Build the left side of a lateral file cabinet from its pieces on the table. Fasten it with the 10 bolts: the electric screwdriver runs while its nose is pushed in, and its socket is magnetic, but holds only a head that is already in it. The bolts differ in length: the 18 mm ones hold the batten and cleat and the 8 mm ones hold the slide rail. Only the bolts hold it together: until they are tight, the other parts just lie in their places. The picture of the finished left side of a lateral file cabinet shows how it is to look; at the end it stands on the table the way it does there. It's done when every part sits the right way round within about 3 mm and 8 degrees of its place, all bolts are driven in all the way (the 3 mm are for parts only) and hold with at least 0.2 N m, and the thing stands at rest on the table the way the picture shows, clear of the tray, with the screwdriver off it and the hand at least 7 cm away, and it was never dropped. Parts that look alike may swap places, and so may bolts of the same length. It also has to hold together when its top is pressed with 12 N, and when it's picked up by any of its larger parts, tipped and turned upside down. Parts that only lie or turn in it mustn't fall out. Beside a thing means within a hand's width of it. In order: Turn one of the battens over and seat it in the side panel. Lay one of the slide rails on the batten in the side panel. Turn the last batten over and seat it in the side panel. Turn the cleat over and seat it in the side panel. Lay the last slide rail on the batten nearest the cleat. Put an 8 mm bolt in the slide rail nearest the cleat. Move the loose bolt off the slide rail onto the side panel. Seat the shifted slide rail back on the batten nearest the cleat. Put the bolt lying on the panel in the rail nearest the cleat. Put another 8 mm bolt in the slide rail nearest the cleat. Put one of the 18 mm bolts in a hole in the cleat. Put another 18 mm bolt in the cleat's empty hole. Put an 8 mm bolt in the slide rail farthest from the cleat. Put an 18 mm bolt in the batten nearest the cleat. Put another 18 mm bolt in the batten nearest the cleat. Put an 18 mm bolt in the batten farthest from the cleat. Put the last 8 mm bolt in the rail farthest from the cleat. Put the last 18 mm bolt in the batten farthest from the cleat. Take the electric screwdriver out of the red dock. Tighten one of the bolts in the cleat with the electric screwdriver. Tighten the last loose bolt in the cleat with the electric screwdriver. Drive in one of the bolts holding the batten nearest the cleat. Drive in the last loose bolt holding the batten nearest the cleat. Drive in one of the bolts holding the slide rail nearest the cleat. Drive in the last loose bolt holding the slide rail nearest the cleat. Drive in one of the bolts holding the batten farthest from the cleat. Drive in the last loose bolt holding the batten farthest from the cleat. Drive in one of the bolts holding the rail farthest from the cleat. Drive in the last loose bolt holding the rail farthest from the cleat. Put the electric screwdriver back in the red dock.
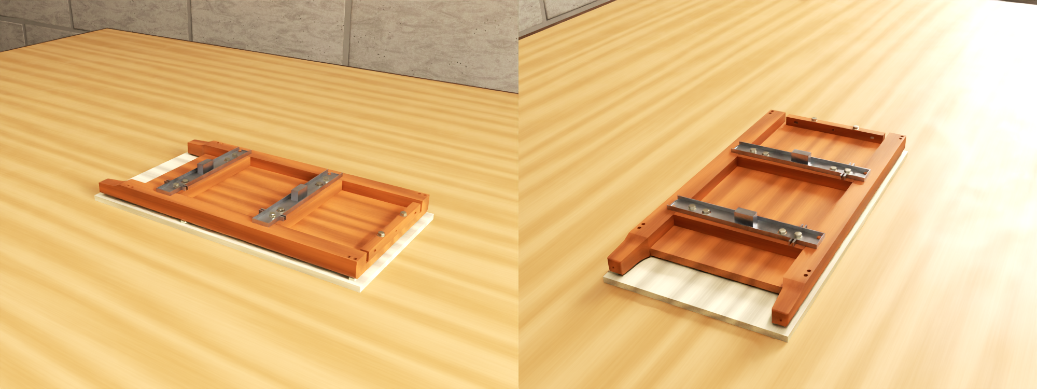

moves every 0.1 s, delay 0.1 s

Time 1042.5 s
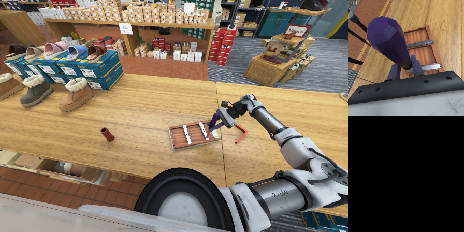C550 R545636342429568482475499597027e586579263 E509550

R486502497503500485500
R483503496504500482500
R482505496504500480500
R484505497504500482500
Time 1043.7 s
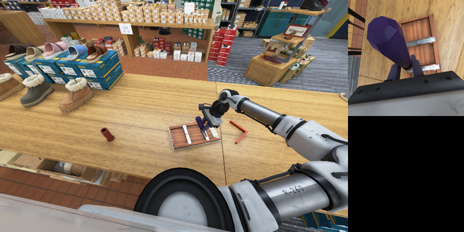C550 R532635339460591489476501597027e585560263 E509550

R475485494496500518500
R473492494496500520500
R474500495496500520500
R479506496497500516500
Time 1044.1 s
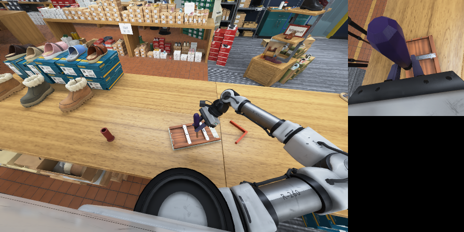C550 R522630337439578485476500597027e586567262 E509550

R485509497497500511500
R491508497498500506500
R496506498
hold
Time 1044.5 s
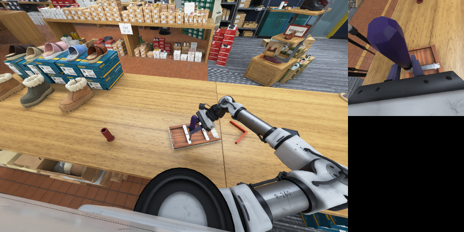C550 R516634336429568482476500597027e587577262 E509550

hold
hold
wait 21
R499500501
hold
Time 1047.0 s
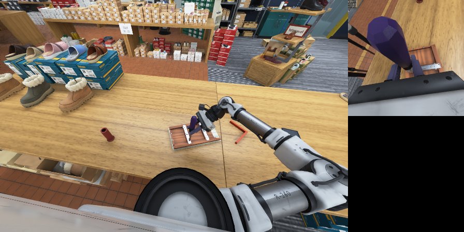C550 R516634336429568482476500597027e587578262 E509550

R499501501
R500501500
R500501500e500506499
R500502500
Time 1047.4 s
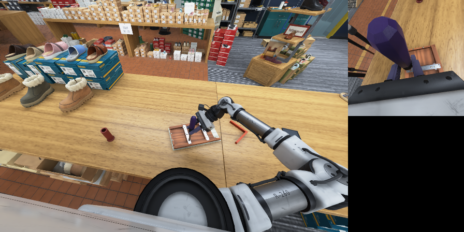C550 R516635336429568482476500597027e587578262 E509550

hold
R500502500
hold
R500503501
R500504501
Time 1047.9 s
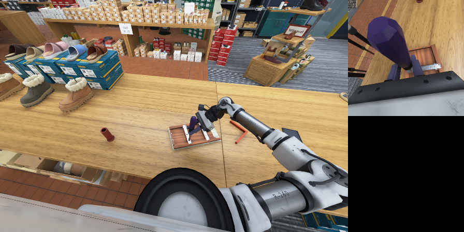C550 R516635336429568482476500597027e587579262 E509550

hold
R500504500501500500500
hold
hold
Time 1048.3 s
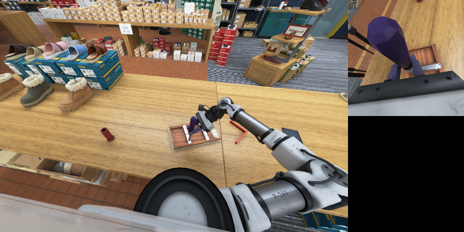C550 R516636336429568482475500597027e587580262 E509550

R499503501
hold
hold
hold
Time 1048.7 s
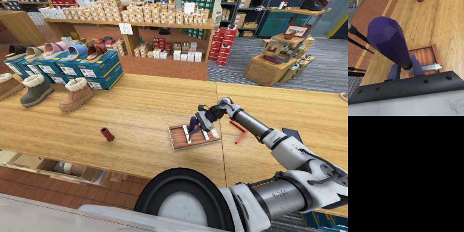C550 R516636336429568481475500597027e586580263 E509550

hold
hold
hold
hold
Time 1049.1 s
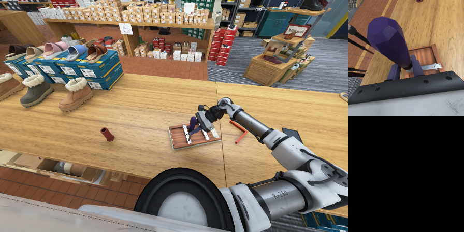C550 R516636336429568482475500597027e587580263 E509550

hold
hold
hold
hold
